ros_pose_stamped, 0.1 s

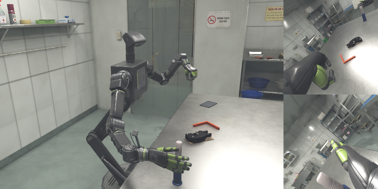R 510 -615 208, 72 69 2, 69 -72 5, 29, tips 56 104 74, 27 143 97, 4 153 102, -18 145 98, -40 123 85. L 402 299 288, 16 -13 -98, -75 63 -20, 4, tips 18 -33 106, 18 -61 108, 6 -43 74, -10 -40 66, -21 -39 59. Base. Camera 694 -1525 749, -35 89 -30, 93 36 -2
right_pose: {position: {x: 0.5101, y: -0.6152, z: 0.2076}, orientation: {x: -0.642, y: -0.278, z: -0.669, w: 0.252}}
right_gripper: {position: 0.0293}
right_thumb: {thumb_x: 0.0559, thumb_y: 0.1040, thumb_z: 0.0741}
right_index: {index_x: 0.0266, index_y: 0.1432, index_z: 0.0969}
right_middle: {middle_x: 0.0042, middle_y: 0.1534, middle_z: 0.1019}
right_ring: {ring_x: -0.0176, ring_y: 0.1450, ring_z: 0.0975}
right_little: {little_x: -0.0398, little_y: 0.1229, little_z: 0.0847}
left_pose: {position: {x: 0.4016, y: 0.2995, z: 0.2875}, orientation: {x: -0.420, y: 0.902, z: -0.093, w: 0.044}}
left_gripper: {position: 0.0042}
left_thumb: {thumb_x: 0.0179, thumb_y: -0.0331, thumb_z: 0.1063}
left_index: {index_x: 0.0179, index_y: -0.0612, index_z: 0.1078}
left_middle: {middle_x: 0.0062, middle_y: -0.0434, middle_z: 0.0740}
left_ring: {ring_x: -0.0103, ring_y: -0.0401, ring_z: 0.0661}
left_little: {little_x: -0.0210, little_y: -0.0386, little_z: 0.0594}
base: {forward: 0.0000, left: 0.0000, turn_left: 0.000}

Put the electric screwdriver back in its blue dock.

finished: true
